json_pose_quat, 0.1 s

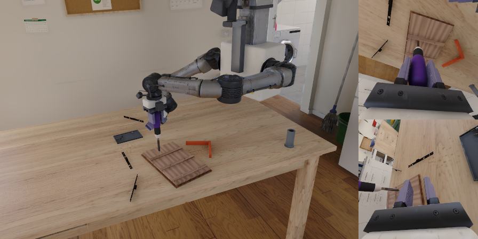R 565 -173 106, 88 21 -43, -7 -83 -55, 28. L 617 -14 221, 0 0 -100, -100 -3 0, 34. Base. Camera 1201 984 763, -52 -73 -43, -80 60 -4
{"right": {"position": [0.565, -0.173, 0.106], "rotation": [0.231, -0.827, 0.178, -0.481], "gripper": 0.028}, "left": {"position": [0.617, -0.014, 0.221], "rotation": [0.001, -0.716, 0.698, -0.001], "gripper": 0.034}, "base": [0.000, 0.000, 0.000]}

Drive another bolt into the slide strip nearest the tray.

{"right": {"position": [0.574, -0.188, 0.100], "rotation": [0.243, -0.837, 0.240, -0.427]}, "left": {"position": [0.617, -0.014, 0.223], "gripper": 0.001}}
